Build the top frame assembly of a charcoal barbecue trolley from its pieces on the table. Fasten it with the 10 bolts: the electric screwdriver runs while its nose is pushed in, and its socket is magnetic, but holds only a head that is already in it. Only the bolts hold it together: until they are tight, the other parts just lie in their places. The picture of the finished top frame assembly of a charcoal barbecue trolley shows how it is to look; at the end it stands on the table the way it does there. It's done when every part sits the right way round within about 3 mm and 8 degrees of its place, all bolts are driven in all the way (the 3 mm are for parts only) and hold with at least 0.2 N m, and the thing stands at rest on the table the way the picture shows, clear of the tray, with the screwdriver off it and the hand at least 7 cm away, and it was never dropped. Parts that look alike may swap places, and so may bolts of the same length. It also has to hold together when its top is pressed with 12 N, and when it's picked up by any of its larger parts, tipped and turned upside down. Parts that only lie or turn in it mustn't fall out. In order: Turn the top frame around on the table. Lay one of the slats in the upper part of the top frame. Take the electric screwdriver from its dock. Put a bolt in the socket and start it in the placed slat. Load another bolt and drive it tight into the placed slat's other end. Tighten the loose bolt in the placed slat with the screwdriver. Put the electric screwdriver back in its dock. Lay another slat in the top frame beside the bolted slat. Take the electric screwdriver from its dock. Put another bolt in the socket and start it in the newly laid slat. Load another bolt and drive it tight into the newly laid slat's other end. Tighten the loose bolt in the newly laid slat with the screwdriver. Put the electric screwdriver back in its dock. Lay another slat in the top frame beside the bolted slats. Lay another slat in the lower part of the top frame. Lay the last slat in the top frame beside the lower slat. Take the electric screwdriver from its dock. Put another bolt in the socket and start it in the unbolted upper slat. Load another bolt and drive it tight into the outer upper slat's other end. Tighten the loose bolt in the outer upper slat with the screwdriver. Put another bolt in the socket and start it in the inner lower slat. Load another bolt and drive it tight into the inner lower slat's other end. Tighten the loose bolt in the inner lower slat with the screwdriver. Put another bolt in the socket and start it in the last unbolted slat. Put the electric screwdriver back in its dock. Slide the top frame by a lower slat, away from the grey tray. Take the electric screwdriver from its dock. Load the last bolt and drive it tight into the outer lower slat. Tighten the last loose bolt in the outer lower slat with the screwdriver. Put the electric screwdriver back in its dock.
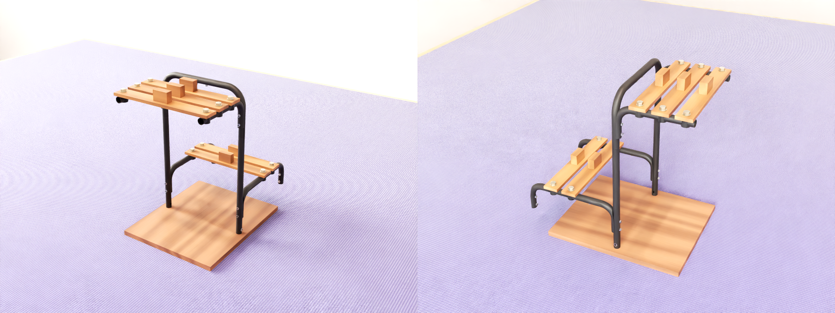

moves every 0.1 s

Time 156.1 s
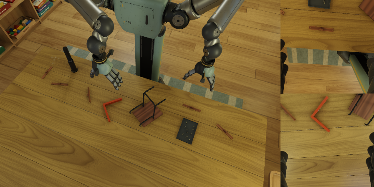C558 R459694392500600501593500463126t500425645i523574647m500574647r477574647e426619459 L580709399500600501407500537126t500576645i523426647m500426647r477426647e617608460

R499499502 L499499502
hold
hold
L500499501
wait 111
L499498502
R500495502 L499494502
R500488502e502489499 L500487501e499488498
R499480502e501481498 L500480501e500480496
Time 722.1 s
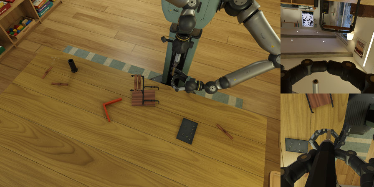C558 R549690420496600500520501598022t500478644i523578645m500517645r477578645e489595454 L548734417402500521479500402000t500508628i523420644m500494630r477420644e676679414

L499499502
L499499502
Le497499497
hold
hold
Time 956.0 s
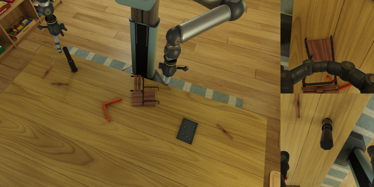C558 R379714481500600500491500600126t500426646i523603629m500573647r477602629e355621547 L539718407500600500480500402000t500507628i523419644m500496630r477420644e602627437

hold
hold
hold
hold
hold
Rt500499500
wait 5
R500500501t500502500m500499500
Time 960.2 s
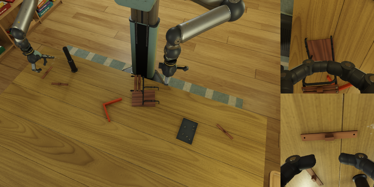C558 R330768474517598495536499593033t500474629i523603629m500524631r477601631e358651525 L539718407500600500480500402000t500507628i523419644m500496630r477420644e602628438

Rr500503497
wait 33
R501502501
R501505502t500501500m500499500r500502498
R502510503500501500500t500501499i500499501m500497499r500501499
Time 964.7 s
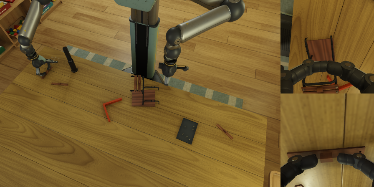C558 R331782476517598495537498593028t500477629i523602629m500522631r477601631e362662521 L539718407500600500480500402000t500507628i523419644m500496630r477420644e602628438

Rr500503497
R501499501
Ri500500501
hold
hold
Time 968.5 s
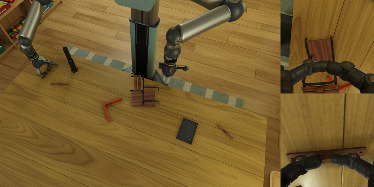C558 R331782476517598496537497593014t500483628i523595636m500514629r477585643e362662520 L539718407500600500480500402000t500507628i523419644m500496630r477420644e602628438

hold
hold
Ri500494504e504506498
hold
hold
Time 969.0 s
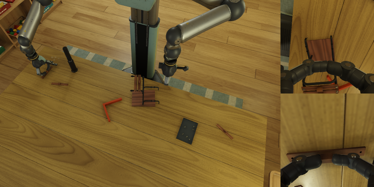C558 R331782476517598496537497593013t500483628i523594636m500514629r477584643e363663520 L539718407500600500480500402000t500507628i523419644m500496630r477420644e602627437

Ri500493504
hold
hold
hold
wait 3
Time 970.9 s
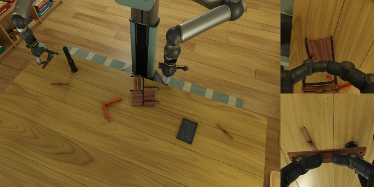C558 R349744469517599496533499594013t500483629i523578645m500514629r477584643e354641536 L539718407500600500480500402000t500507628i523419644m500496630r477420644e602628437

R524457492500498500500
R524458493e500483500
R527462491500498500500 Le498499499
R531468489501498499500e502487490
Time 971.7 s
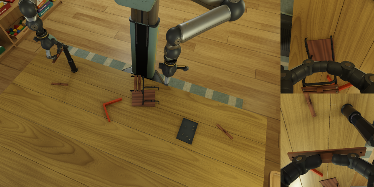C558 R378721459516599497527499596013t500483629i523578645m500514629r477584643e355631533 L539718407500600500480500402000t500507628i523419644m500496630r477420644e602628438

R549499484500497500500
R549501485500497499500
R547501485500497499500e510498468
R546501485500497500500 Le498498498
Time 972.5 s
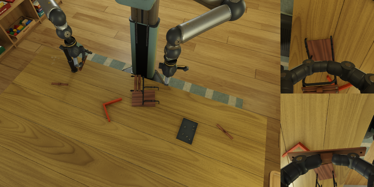C558 R418722445516599499518498598013t500483629i523578645m500514629r477584643e365632506 L540718407500600500480500402000t500507628i523419644m500496630r477420644e602627437

R546502485500497499500
R546503484500497500500
R545502484499497500500
R545502485499497500500
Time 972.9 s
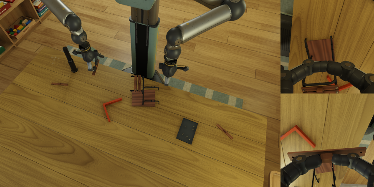C558 R438724438517599500514498599013t500483629i523578645m500514629r477584643e376633491 L540718407500600500480500402000t500507628i523419644m500496630r477420644e602627437

R546501485500497500500e533501468
R546501484500497500500
R545500485500497500500
R545500486499497499500
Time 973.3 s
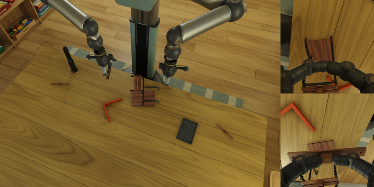C558 R459724430516599501509497600013t500483629i523578645m500514629r477584643e392634478 L540718407500600500480500402000t500507628i523419644m500496630r477420644e602628438

R544501486499497499500
R544501485500497500500
R546502485500497500500
R543503486499498500500
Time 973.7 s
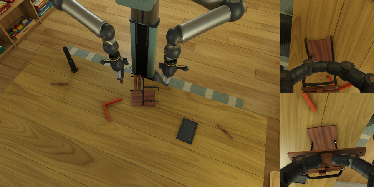C558 R479726423517599502505497600013t500483629i523578645m500514629r477584643e410636469 L540718407500600500480500402000t500507628i523419644m500496630r477420644e602628438

R537506488499498500500
R528509492499498500500 L499499502
R517512496
R508513499
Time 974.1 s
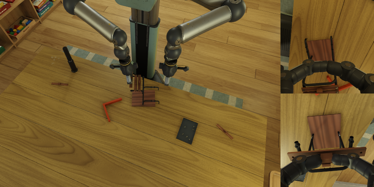C558 R489730420516599502503498600013t500483629i523578645m500514629r477584643e423638465 L540718407500600500480500402000t500507628i523419644m500496630r477420644e602628437

R503512500
R501508501
R500504502
hold
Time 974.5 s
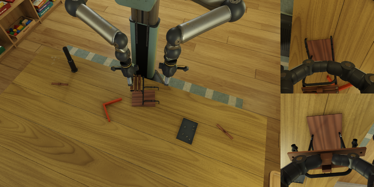C558 R490734420516599501503498600013t500483629i523578645m500514629r477584643e425641465 L540718407500600500480500402000t500507628i523419644m500496630r477420644e602628437

hold
hold
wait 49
R499500501
R499502501
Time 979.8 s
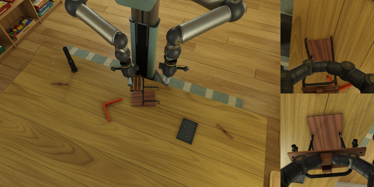C558 R490734420516599501503498600013t500483629i523578645m500514629r477584643e425641465 L540718407500600500480500402000t500507628i523419644m500496630r477420644e602628437

R500504500
R500506500499499500500
R500505500
R499503500
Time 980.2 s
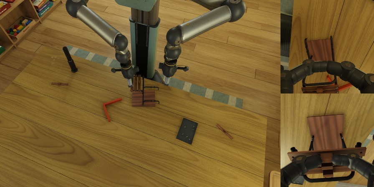C558 R490736419516599501502499600013t500483629i523578645m500514629r477584643e425642465 L540718407500600500480500402000t500507628i523419644m500496630r477420644e602628437

R499502501
R499502502
hold
hold
hold
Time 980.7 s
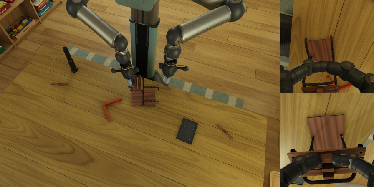C558 R490737419516599501502499600013t500483629i523578645m500514629r477584643e425643465 L540718407500600500480500402000t500507628i523419644m500496630r477420644e602628437

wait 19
Rt500503499m500495498r500504498
Rt500501499m500498499r500501499
Rt500499500m500501500r500499500
hold
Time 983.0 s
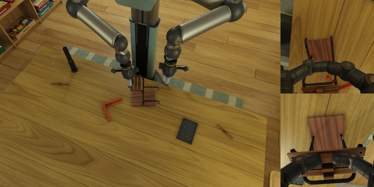C558 R490737419516599501502499600015t500482629i523578645m500515629r477584643e425643465 L540718407500600500480500402000t500507628i523419644m500496630r477420644e602628437

Rt500499500m500501500r500497502
Rt500499500m500501500r500499501
Rt500496500i500505498m500503500r500501500
Rt500494500i500511494m500506500r500510494
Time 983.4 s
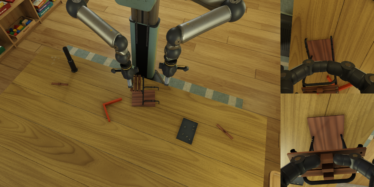C558 R490737419516599501502499600019t500480629i523581644m500517630r477584643e425643465 L540718407500600500480500402000t500507628i523419644m500496630r477420644e602628437

R500499501t500495500i500514492m500505501
Rt500498500i500513491r500513491
Ri500513491r500508494
Ri500510492
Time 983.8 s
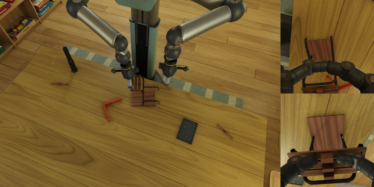C558 R490737419516599501502499600027t500477628i523598633m500521630r477595636e426643465 L540718407500600500480500402000t500507628i523419644m500496630r477420644e602628437

Rr500504497
Ri500502498r500504497
Ri500502498r500504497
Rr500504496
Rr500504496
Ri500503498
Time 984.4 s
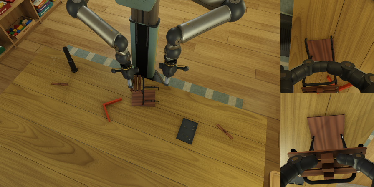C558 R490737419516599501502499600027t500477629i523598634m500521630r477598633e426643465 L540718407500600500480500402000t500507628i523419644m500496630r477420644e602628437

hold
Ri500504496
Ri500503497
hold
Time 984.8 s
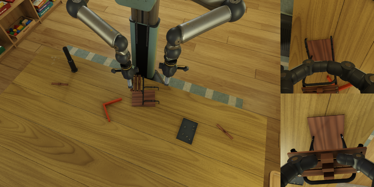C558 R490737419516599501502499600027t500477629i523601630m500521630r477597634e426643465 L540718407500600500480500402000t500507628i523419644m500496630r477420644e602628437

hold
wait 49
R499497502
R499494502
R499489502
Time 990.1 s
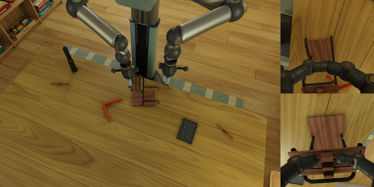C558 R490736419516599501502499600027t500477629i523602629m500521630r477597634e425642465 L540718407500600500480500402000t500507628i523419644m500496630r477420644e602628437

R498484502500501500500
R493481503500503500500e493487501
R484483504500506500500 Le498498499
R474488506500509501500
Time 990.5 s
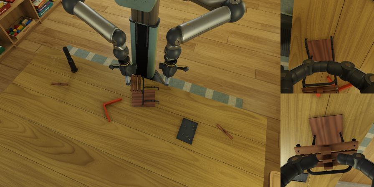C558 R487730420516599500506499600027t500477629i523602629m500521630r477597634e421638465 L540718407500600500480500402000t500507628i523419644m500496630r477420644e602628438

R464495509501512501500
R456503512501515501500t500499500m500501500
R453505513501516501500
R454505513501516501500
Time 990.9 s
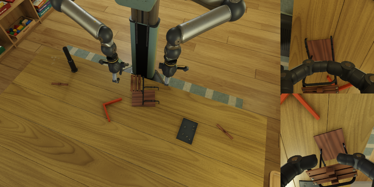C558 R469730423514599498527498596028t500477629i523602629m500522630r477597634e405638471 L540718407500600500480500402000t500507628i523419644m500496630r477420644e602627438

R455505513500517501500
R455506512500517501500
R455507512501516501500
R455507512501516501500
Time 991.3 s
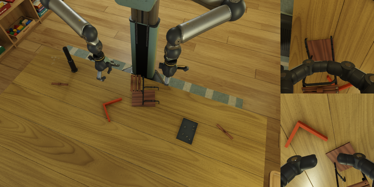C558 R450733428512599495550498586028t500476629i523602629m500522630r477597634e390641480 L540718407500600500480500402000t500507628i523419644m500496630r477420644e602627438

R455506513500517501500
R453506513500517501500m500501500
R453506512500517501500
R453507511500517501500
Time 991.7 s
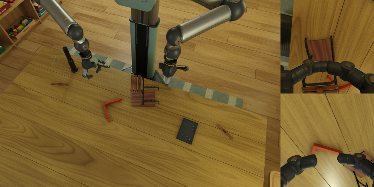C558 R433735432510599493568499573029t500476629i523602629m500522631r477597634e377643491 L540718407500600500480500402000t500507628i523419644m500496630r477420644e602627438

R453507512499517500500e478501527
R453507513499516500500t500499500 Le498500498
R453506513499517500500
R455506513499517500500
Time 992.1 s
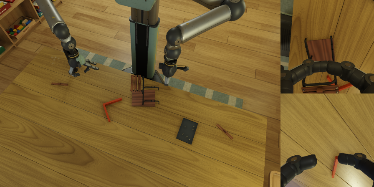C558 R410739437507599490586499551030t500476628i523602629m500523631r477597634e367644504 L540718407500600500480500402000t500507628i523419644m500496630r477420644e602628438

R455503512499517500500
R454505513499516500500m500501500e487499525
R454506513499517500500
R456506513499517500500
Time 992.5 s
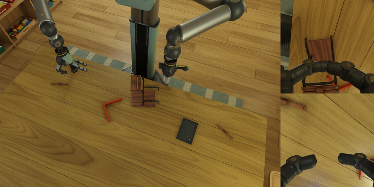C558 R390741442504599487596500527030t500475628i523602629m500523631r477597634e361644516 L539718407500600500480500402000t500507628i523419644m500496630r477420644e602627438

R455507515499516500500
R456510514498515499500
R464516511498513499500
R470525508499512500500
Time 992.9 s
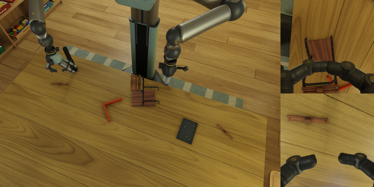C558 R371746447502599484600499505031t500475628i523602629m500524631r477597634e357646526 L539718407500600500480500402000t500507628i523419644m500496630r477420644e602627437

R477533506499509500500
R482537505499507500500
R486536504499505500500e504515493
R490529503499504500500
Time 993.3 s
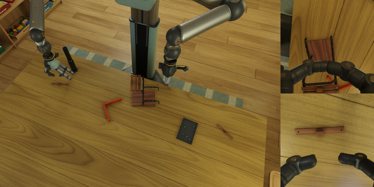C558 R363762449501599484600498494031t500475628i523602629m500524631r477597634e359653525 L539718407500600500480500402000t500507628i523419644m500496630r477420644e602628437

R493519502
R497511502
hold
R500499501500501500500
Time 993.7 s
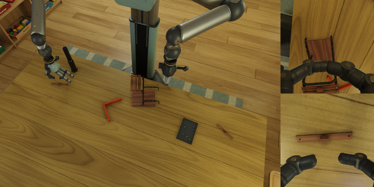C558 R361768449501599483600498492031t500475628i523602629m500524631r477597634e359656524 L539718407500600500480500402000t500507628i523419644m500496630r477420644e602628438

hold
hold
hold
hold
R501499501
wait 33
R500502501
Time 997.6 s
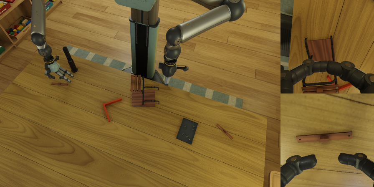C558 R361768449501599483600498491031t500475628i523602629m500524631r477597634e359656524 L539718407500600500480500402000t500507628i523419644m500496630r477420644e602628438

R500505500
R500511500
R499516500m500499500r500505495
R498519500r500504496
